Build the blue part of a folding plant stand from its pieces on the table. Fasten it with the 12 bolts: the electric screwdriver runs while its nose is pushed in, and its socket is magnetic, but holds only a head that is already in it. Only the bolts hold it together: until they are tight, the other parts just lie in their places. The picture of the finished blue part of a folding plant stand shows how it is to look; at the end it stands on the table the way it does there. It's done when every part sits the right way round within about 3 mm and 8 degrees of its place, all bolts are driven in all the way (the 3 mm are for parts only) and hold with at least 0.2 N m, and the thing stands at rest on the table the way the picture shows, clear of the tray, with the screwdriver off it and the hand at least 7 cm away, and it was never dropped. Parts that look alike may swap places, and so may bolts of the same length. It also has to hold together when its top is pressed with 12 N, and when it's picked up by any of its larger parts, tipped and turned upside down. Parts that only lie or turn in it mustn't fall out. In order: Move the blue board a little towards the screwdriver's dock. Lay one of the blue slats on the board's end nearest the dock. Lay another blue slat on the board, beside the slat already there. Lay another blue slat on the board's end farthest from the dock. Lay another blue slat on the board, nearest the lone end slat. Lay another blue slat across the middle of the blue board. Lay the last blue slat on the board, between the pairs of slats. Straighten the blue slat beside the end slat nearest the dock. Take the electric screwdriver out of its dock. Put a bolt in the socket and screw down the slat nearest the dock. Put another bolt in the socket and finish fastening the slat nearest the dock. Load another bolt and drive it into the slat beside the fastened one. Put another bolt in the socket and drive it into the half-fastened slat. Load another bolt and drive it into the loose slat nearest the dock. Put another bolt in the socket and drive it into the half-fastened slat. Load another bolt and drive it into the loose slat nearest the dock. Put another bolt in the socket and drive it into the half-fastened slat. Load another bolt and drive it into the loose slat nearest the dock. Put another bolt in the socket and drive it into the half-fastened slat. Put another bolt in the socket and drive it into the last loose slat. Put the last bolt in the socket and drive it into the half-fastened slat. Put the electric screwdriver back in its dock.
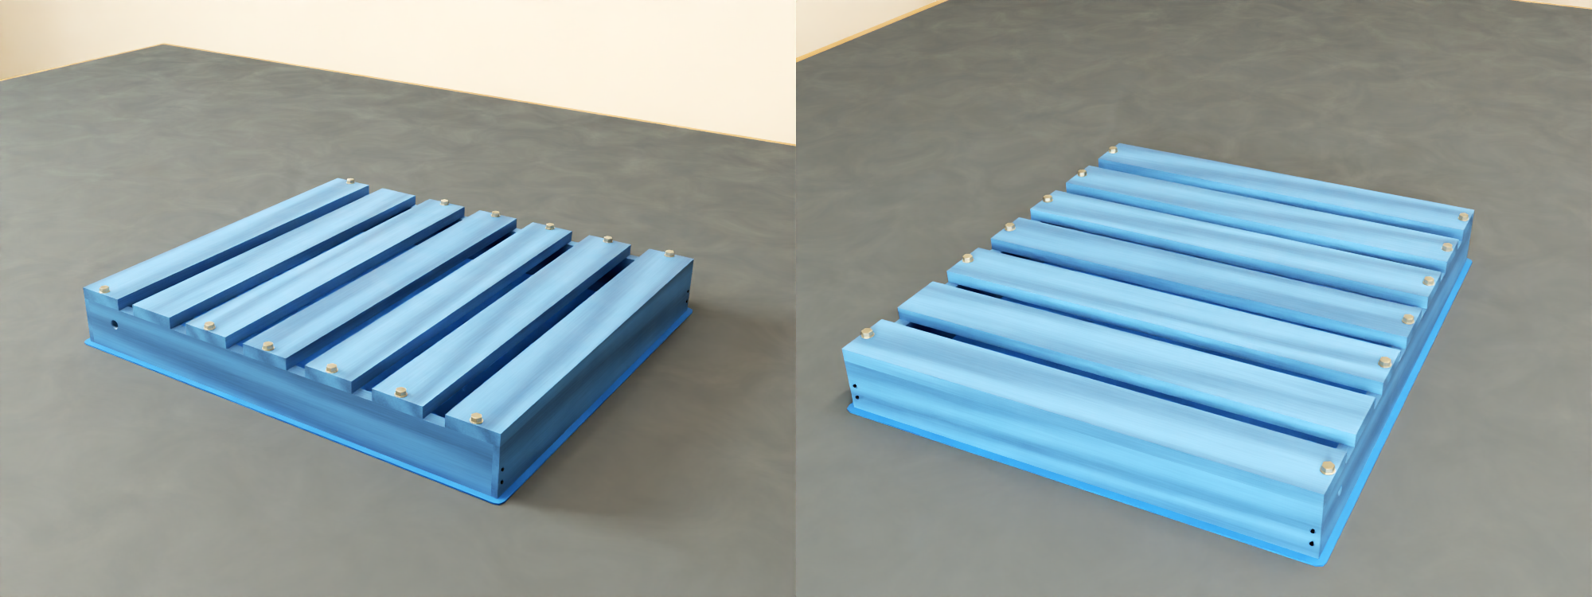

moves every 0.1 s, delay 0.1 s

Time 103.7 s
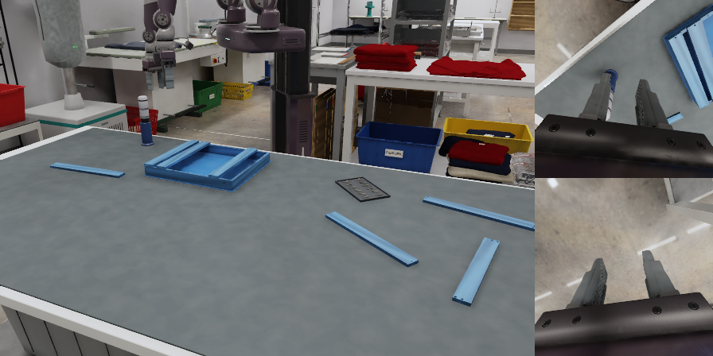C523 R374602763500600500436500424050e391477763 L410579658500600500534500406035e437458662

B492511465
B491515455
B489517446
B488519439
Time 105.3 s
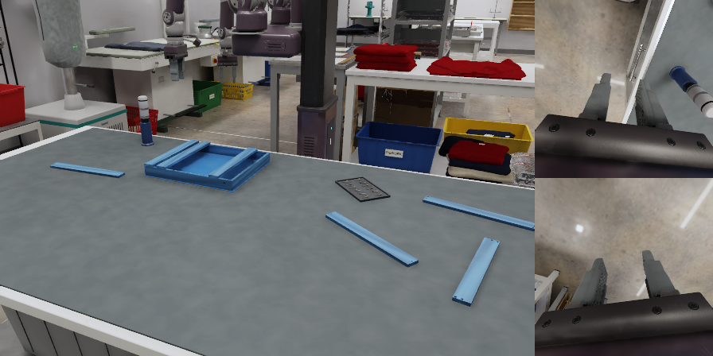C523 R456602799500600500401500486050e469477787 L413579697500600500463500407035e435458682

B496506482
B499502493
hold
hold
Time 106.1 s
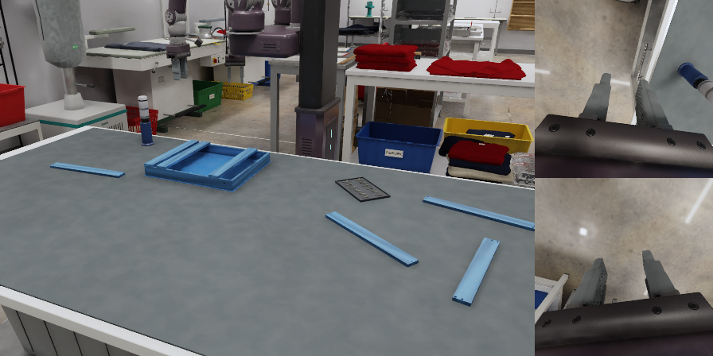C523 R462602799500600500400500491050e473476787 L414579699500600500458500409035e435458683

hold
hold
hold
hold
hold
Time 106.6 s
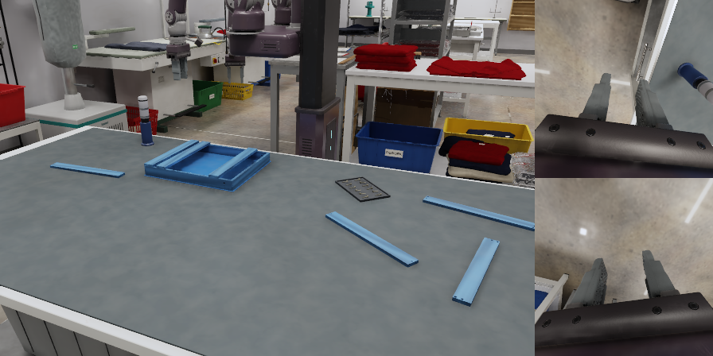C523 R462602799500600500400500491050e473476787 L413579699500600500458500409035e435458683

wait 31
L501500499
R501504499 L501505499
R501512499e500514500 L500512499e500513500
R500518499 L500517499e501520499
R500518499 L500518499e501519499
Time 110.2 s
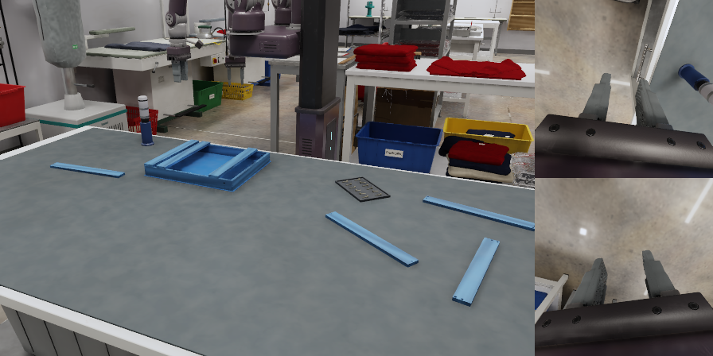C523 R462606799500600500400500491050e473482787 L413584699500600500458500409035e435463683

R500513499 L501513499
R501505499 L501506499
hold
hold
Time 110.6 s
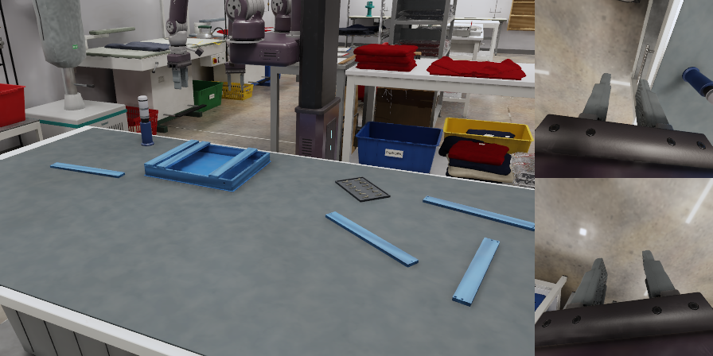C523 R462611799500600500400500491050e473485787 L414588699500600500458500409035e434466683

hold
hold
L500499499
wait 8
L500498498
L499497494
L497494489500500500514
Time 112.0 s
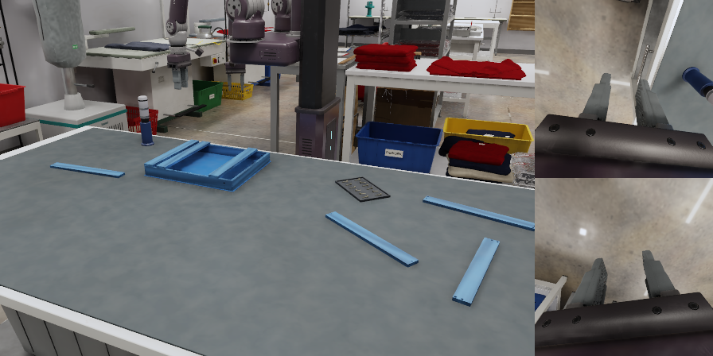C523 R462611799500600500400500491050e473485787 L413588699500600500458500409035e434466682

L495491481
L492489474
L489487466500499500500
L487486460
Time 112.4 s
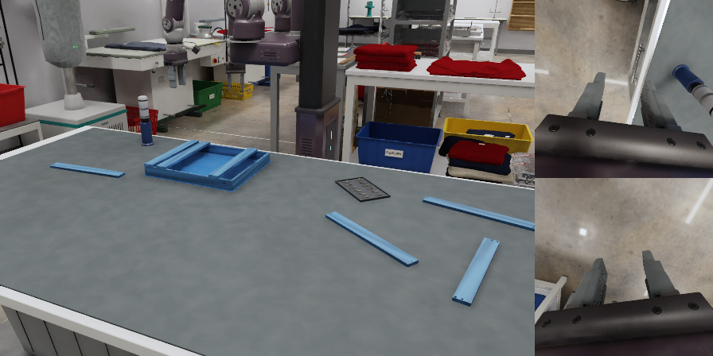C523 R462611799500600500400500491050e473485787 L410584690500600500459500409049e433462674

L486486457
L485487457499499500500
L484489456
L484492454499499500500
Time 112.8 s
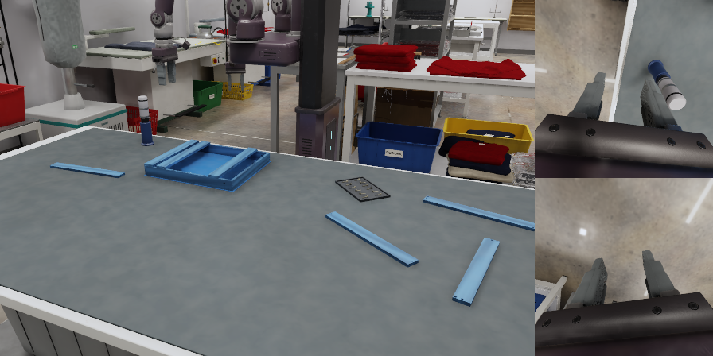C523 R462611799500600500400500491050e473485787 L403578671500600501460501408049e431458661

L484495453
L484499453
L484503453499499500500
L485507455
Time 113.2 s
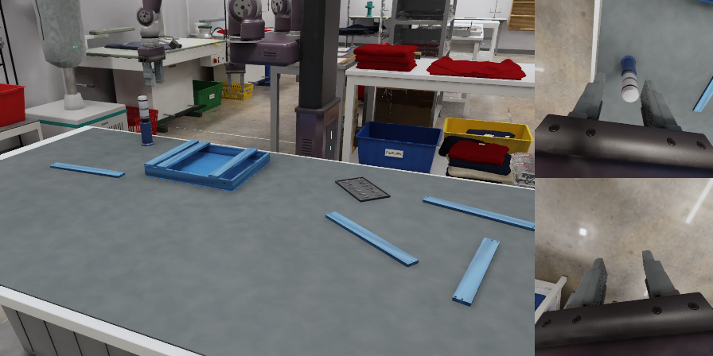C523 R462611799500600500400500491050e473485787 L396577651501600501461501408049e428459648

L485510456
L486514458499499501500
L487520462
L487525465
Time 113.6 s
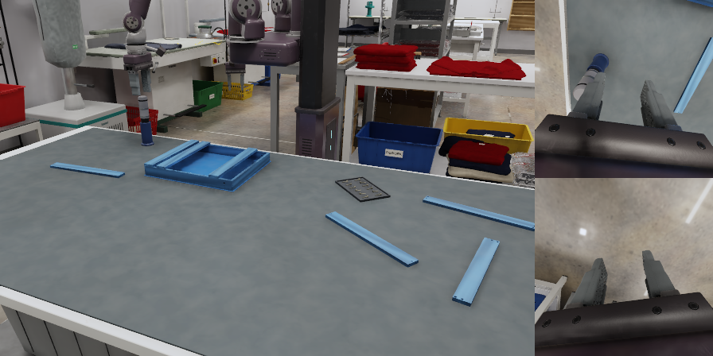C523 R462611799500600500400500491050e473485787 L389583632501600501462501408049e422466636

L487528466
L488530466499499501500
L489531466
L489530466
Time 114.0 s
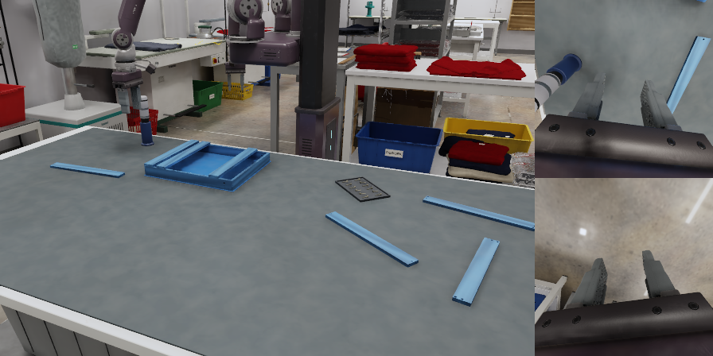C523 R462611799500600500400500491050e473485787 L383596617501600501463501407049e416480626

L488529465
L487527463499499500500
L487527462
L487526462
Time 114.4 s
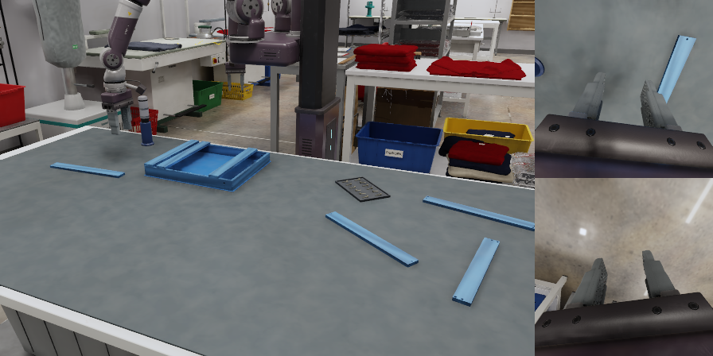C523 R462611799500600500400500491050e473485787 L378608601501600501463501407049e413496616

L487525463499499501500
L488523466
L490521471
L492518477
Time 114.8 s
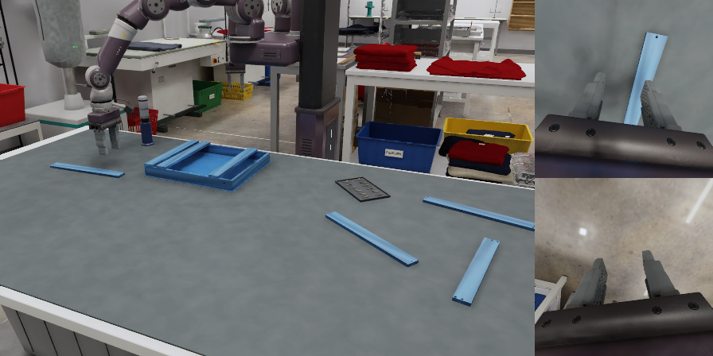C523 R462610799500600500400500491050e473485787 L372620586502600501464501407049e414514609

L495515484
L497511491
L499507497
L501504500
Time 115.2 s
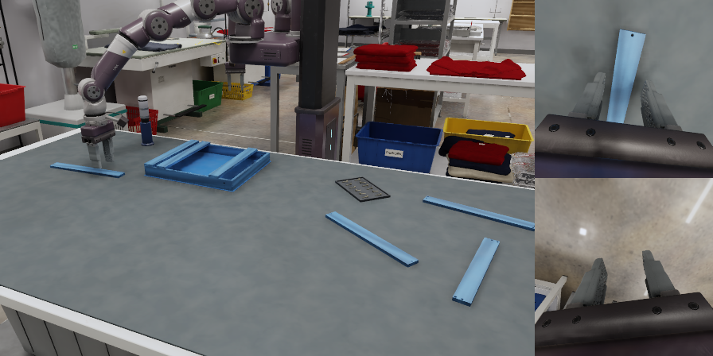C523 R462610799500600500400500491050e473485787 L370626580501600500464501407049e415524607

L501501500499500501500
hold
hold
hold
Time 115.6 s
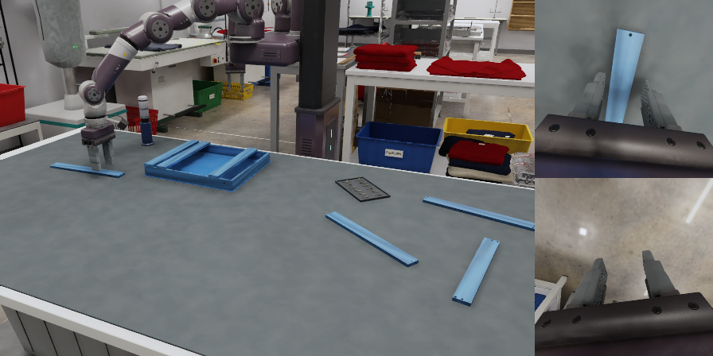C523 R462611799500600500400500491050e473485787 L370627580500600500464500407049e415524607

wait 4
L501499501
L501501501
L501504502500499500500
L501507502
L501508502
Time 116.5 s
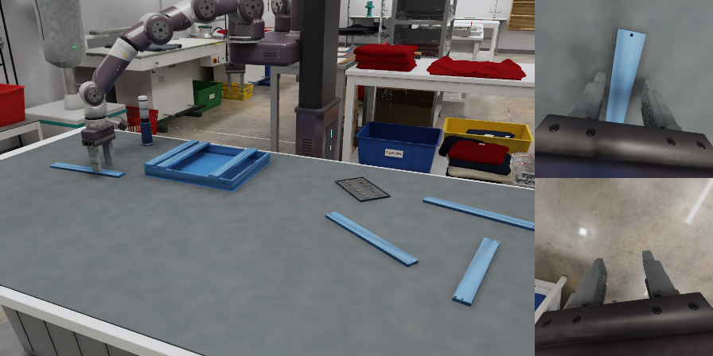C523 R462611799500600500400500491050e473485787 L370628580501600500465500406049e415527608

L501508501
L501507500
L501504500
L500501500
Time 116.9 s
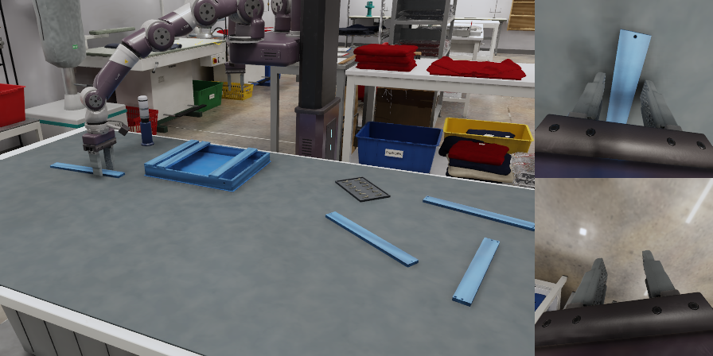C523 R462611799500600500400500491050e473485787 L370632580501600500465500406049e415531608

hold
hold
L502499501500500501472
hold
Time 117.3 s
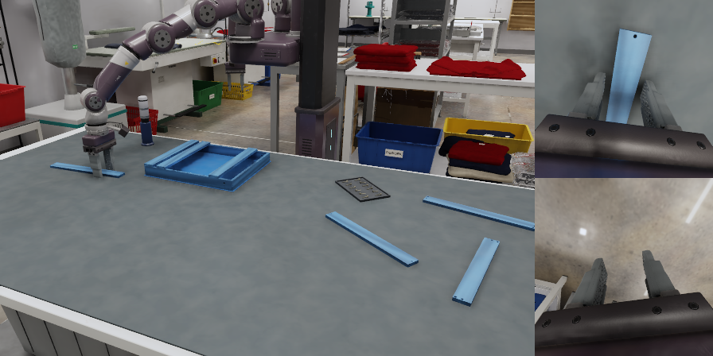C523 R462611799500600500400500491050e473485787 L370633580500600500465500406049e416531608

L501498499
hold
hold
hold
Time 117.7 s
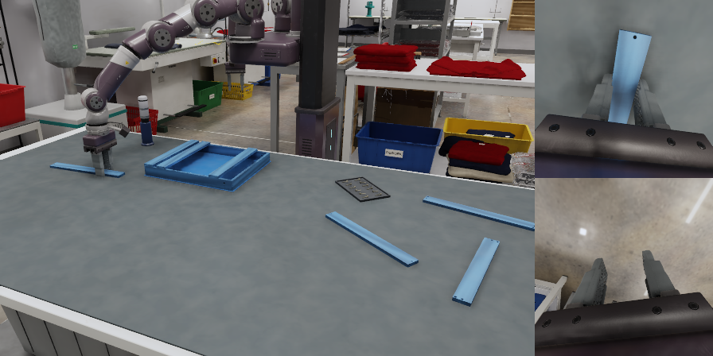C523 R462611799500600500400500491050e473485787 L370633580500600500465500406031e416531608

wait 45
L501497501
L501495501
L501492500
L501489500
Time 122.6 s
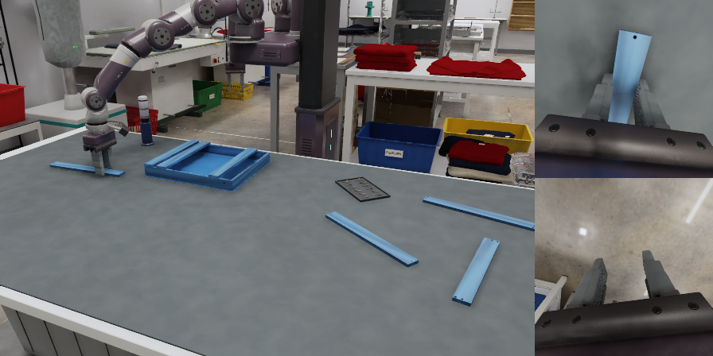C523 R462611799500600500400500491050e473485787 L370631580500600499465499406031e415529608

L501485500
L501480500
L501477501
L501476501
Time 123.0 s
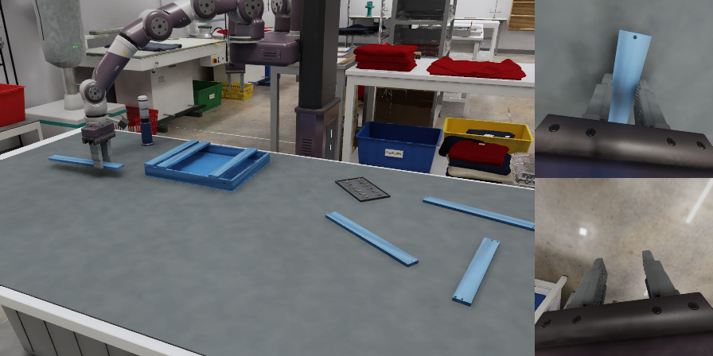C523 R462611799500600500400500491050e473485787 L369623580499600499465499406031e414520607

L502478501
L501481500
L501486500
L501491501
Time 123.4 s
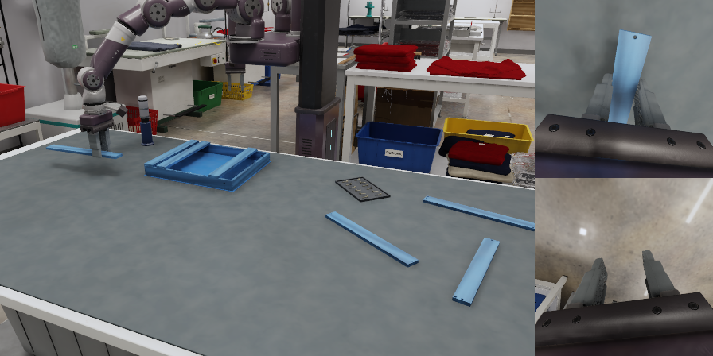C523 R462611799500600500400500491050e473485787 L370616580500600500465499406031e414512607

L501495501
hold
L501499500
hold
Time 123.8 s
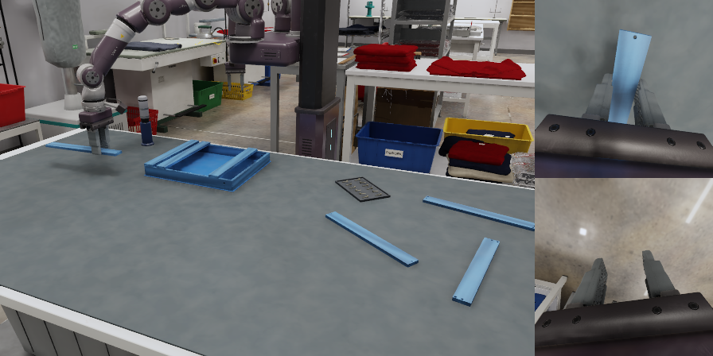C523 R462611799500600500400500491050e473485787 L370615580500600500465500406031e414511607

hold
B498500500
B491500500
B480500500
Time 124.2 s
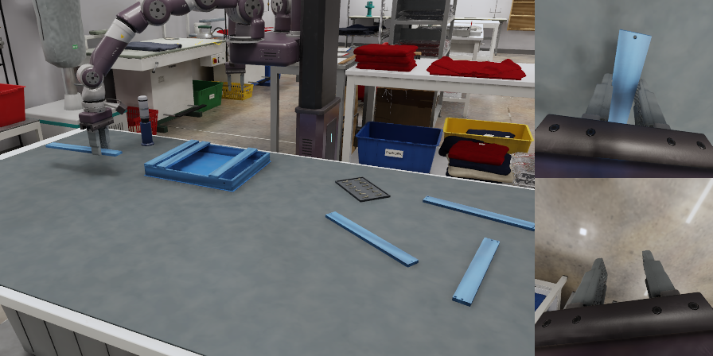C523 R462611799500600500400500491050e474485787 L370615580500600499465500406031e416511607

B470500500
B461500501
B452500501
B445500500
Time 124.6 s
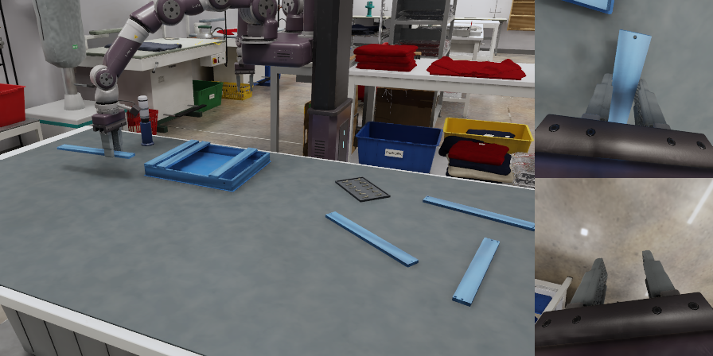C523 R478611791500600500400500491050e490485780 L387615572500600500465500406031e431511599

B441500500
B437500501
B435500501
B434500501
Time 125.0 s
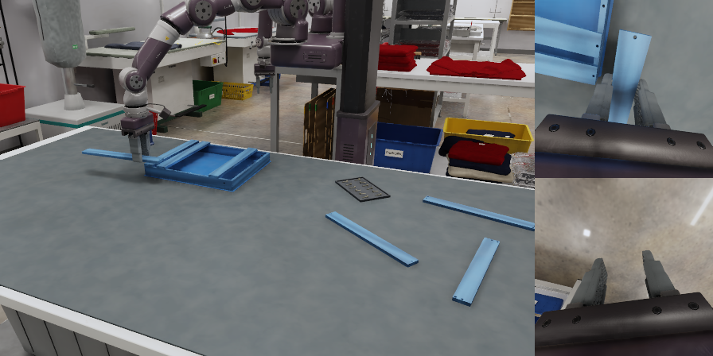C523 R503611780500600500400500491050e515485768 L412615561500600500465500406031e456511588

B436500501
B439500501
B443500501
B449500500
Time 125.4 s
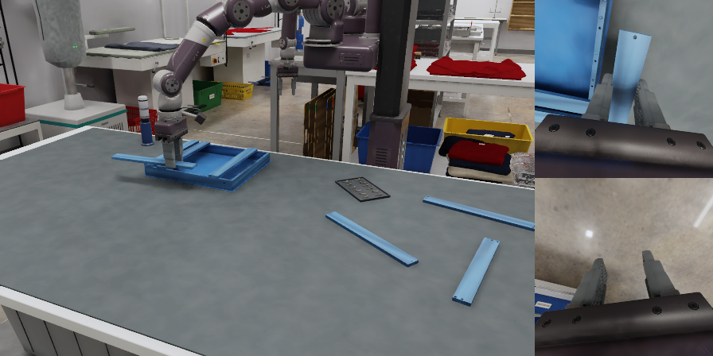C523 R528610768500600500400500490050e539485757 L437615549500600500466500406031e481511576

B456500500
B464500500
B474500501
B485500501
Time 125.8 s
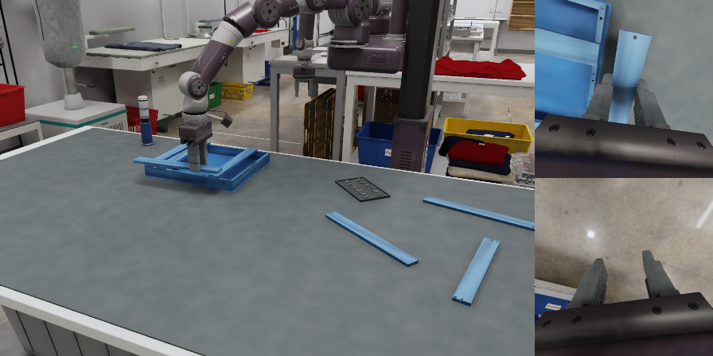C523 R543610761500600500400500490050e554485750 L453615542500600500466500406031e496511570

hold
hold
hold
hold
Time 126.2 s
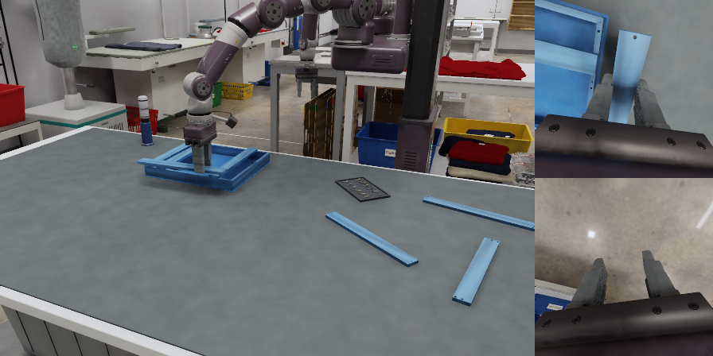C523 R543611761500600500400500490050e555485749 L453615542500600500466500406031e498511569

L503498499500500500500
hold
hold
hold
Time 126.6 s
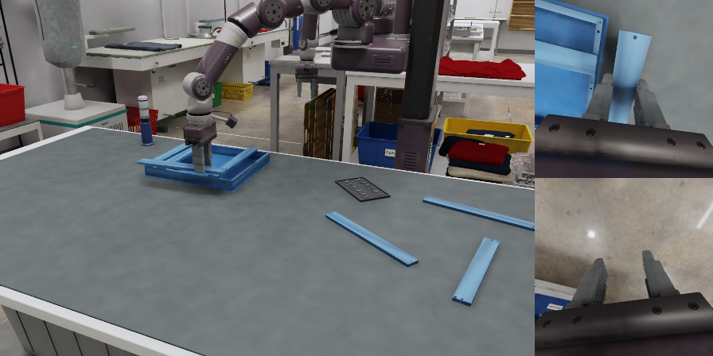C523 R544610761500600500400500490050e555485749 L454615541500600500466500406031e498511569

hold
L501498501
hold
L501499500
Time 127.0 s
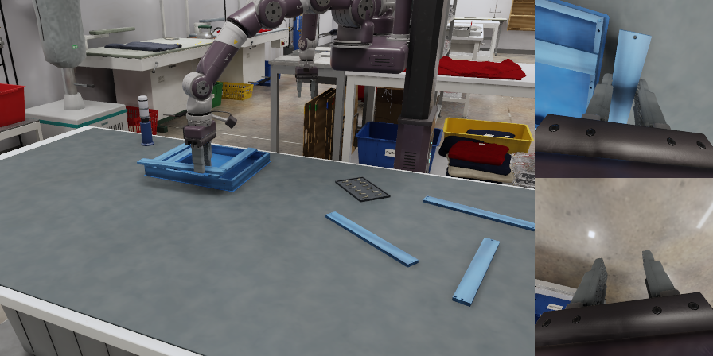C523 R544611761500600500400500490050e555485749 L453615542500600499466500406031e498511569

hold
hold
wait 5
L502498501
L504498503500498500500
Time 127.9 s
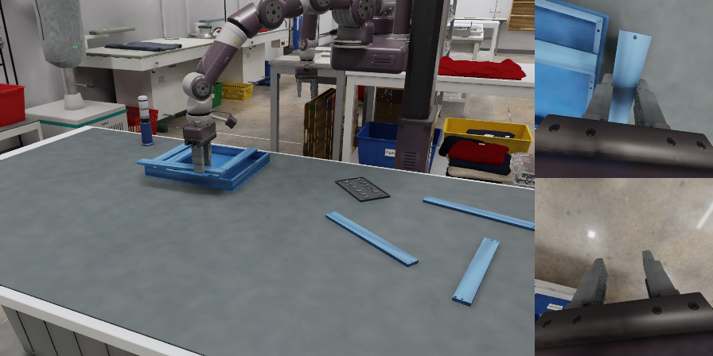C523 R544611761500600500400500490050e555485749 L453615542500600500466500406031e498511569

L506499507500494500500
L509499512500490500500
L513498517500486500500
L517498523500482500500
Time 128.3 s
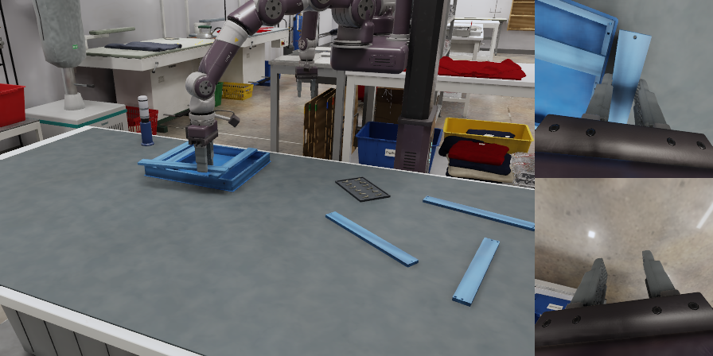C523 R544611761500600500400500490050e555485749 L456615545500600499477499403031e498506571

L520498527500479500500
L522499529501477500500
L523499530501475500500
L523499530500475500500
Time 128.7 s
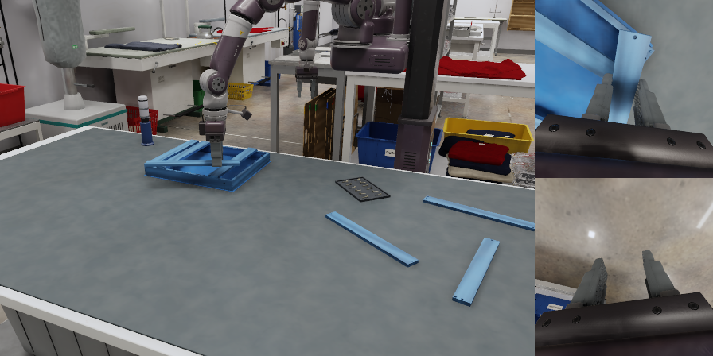C523 R544611761500600500400500490050e555485749 L465615557500600499511499401031e498498576

L522500530500476500500
L522500530501476500500
L522500530501475500500
L523500530500475500500
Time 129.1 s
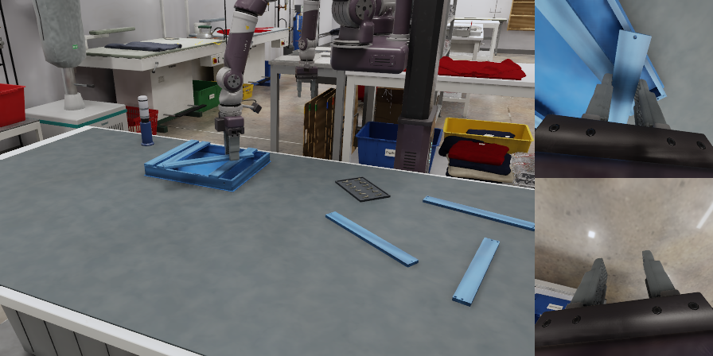C523 R544611761500600500400500490050e555485749 L474615571500600499548500412031e499493582

L523500529500475500500
L523499529501475500500
L522500528501477500500
L519502525500480500500
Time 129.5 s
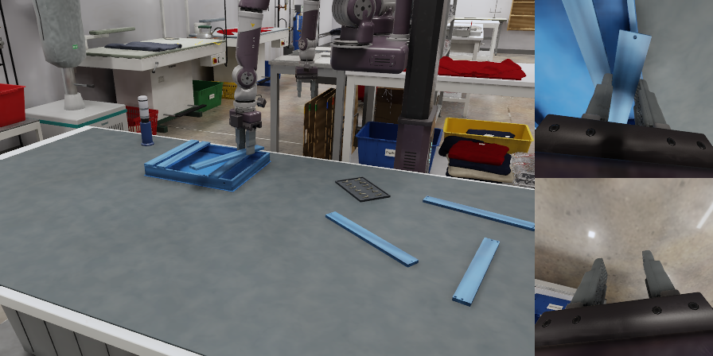C523 R544611761500600500400500490050e555485749 L484615584500600499577500436031e499490590

L515504521500483500500e504504516
L512507515500487500500
L509508510500491500500e506509509
Re498499502 L505508505
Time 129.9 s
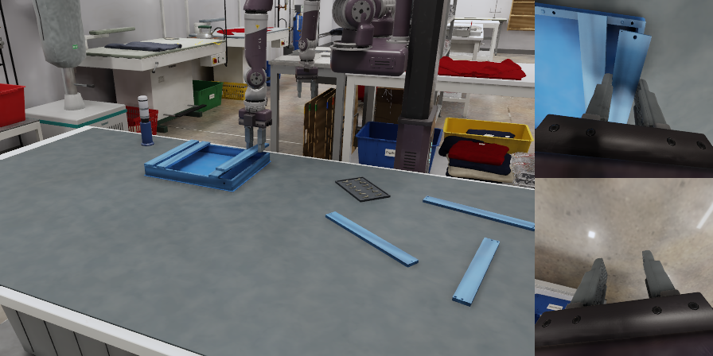C523 R544610761500600500400500490050e556486748 L490618592500600500590500456031e502492595

L502507501500499499500
L501505500
L501504500
hold
